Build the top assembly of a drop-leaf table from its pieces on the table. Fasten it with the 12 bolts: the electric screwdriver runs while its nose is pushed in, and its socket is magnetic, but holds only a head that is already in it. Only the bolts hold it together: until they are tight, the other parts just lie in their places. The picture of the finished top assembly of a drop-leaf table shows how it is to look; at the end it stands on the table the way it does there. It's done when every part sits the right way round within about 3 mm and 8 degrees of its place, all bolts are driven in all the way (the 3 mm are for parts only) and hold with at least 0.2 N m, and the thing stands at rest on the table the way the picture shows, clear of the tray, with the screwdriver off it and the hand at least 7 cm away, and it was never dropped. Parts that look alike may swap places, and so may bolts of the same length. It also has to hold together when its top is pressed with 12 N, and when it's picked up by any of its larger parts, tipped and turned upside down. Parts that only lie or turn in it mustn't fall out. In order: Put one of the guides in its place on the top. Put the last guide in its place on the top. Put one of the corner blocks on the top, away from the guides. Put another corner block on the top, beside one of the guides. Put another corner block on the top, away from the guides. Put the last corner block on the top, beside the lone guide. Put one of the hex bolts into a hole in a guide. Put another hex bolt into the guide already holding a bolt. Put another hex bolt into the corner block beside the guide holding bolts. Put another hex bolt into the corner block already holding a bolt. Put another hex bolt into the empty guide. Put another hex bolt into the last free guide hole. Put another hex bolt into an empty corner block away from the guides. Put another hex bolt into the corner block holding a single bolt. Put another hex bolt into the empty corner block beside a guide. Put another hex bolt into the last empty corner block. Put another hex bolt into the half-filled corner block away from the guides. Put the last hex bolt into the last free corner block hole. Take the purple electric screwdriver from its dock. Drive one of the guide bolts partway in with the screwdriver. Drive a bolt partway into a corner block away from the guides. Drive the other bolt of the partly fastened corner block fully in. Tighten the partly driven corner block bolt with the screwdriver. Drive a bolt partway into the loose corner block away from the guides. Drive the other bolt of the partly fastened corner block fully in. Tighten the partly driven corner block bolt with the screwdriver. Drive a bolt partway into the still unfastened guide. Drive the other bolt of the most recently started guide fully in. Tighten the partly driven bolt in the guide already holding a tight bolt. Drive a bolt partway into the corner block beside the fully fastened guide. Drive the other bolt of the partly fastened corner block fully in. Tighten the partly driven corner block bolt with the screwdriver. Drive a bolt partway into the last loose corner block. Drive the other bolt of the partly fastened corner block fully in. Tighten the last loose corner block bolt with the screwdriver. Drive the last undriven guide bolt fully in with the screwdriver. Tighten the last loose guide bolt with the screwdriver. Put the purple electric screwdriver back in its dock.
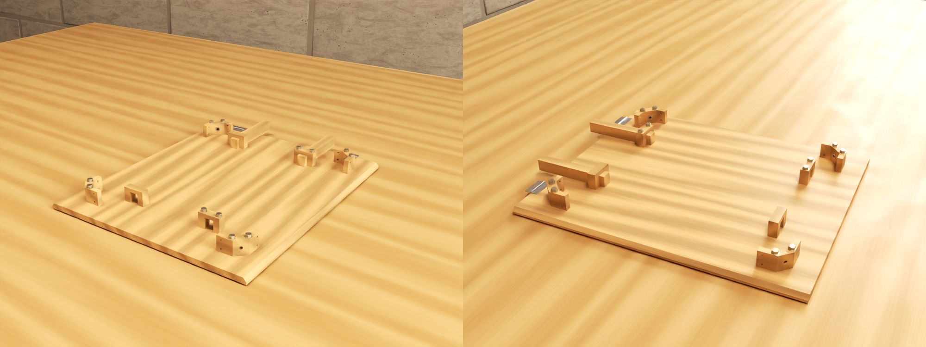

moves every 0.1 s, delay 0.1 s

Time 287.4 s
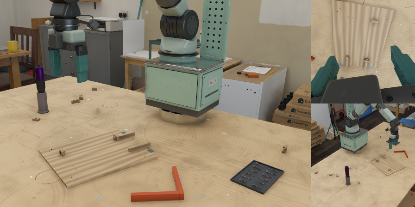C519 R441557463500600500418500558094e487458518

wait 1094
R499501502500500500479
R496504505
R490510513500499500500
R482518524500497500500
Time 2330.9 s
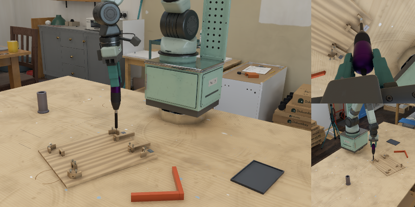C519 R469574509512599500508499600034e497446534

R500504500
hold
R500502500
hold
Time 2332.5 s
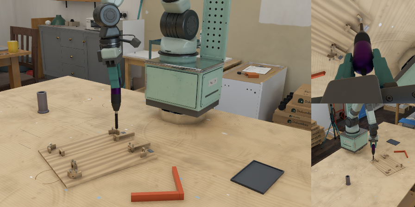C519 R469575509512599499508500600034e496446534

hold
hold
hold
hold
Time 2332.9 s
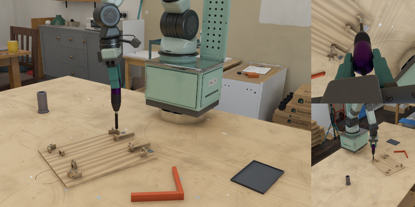C519 R469575509512599500508499600034e496446534

hold
hold
hold
hold
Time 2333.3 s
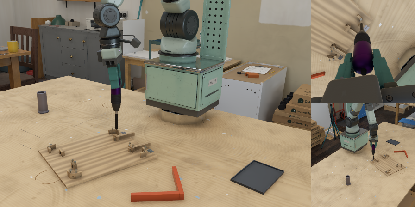C519 R469575509512599500508499600034e496446534

hold
R500503500
hold
hold
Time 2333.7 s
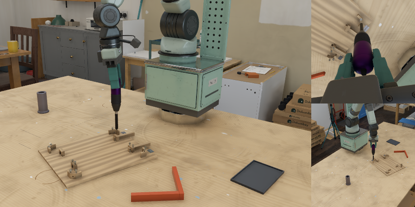C519 R469575509512599499508500600034e496446533

hold
hold
hold
R499503499
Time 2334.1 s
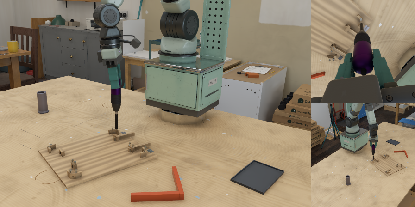C519 R469575509512599499508500600034e496446534

hold
hold
R500502500
hold
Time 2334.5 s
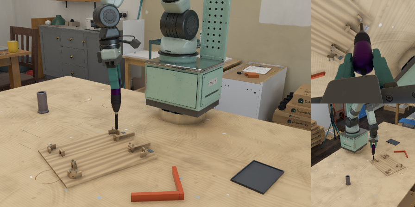C519 R469575509512599500508499600034e495446533

R500503500
hold
hold
hold
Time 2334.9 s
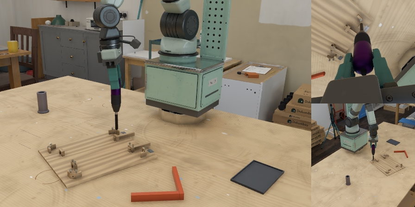C519 R469576509512599499508500600034e495446533

hold
hold
R500503499
hold
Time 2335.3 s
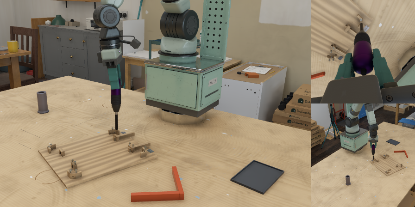C519 R469576509512599499508500600034e495447533

hold
hold
hold
hold
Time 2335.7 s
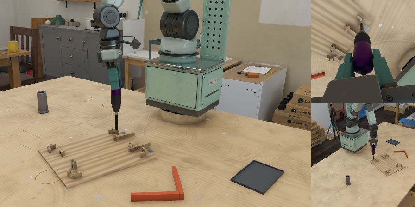C519 R469576509512599499508499600034e495447533

R500503500
hold
hold
hold
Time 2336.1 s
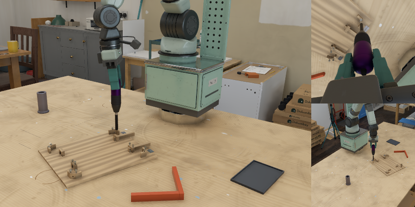C519 R469576509512599499508500600034e495447533

hold
hold
R499503499
hold
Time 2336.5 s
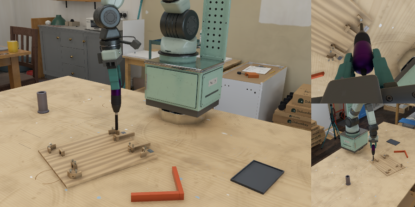C519 R469576509512599499508500600034e495447533

hold
hold
hold
hold
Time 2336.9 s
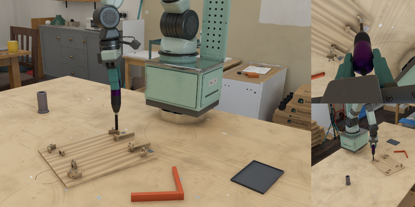C519 R469576509512599500508499600034e495447533

hold
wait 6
Re502502495
hold
hold
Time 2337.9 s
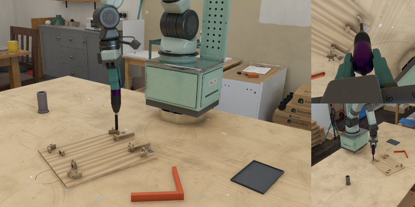C519 R469576509512599499508499600034e495447532

hold
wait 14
R500501502498500501500
R499498504496500500500
R498498508494500500500
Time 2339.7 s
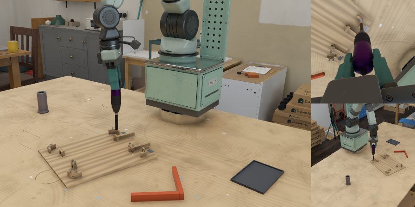C519 R469576510512599499508500600034e496447532

R498500511492500499500
R497502514490501499500
R497502515489500498500
R497503516489500499500
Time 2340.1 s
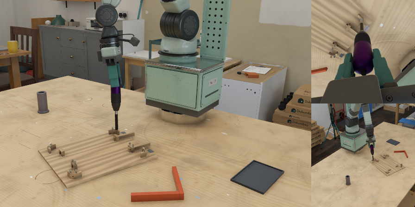C519 R469576514514598487509512599034e492445541

R497504517489500498500
R496505517489500498500
R496506518489500498500
R497506516490500498500
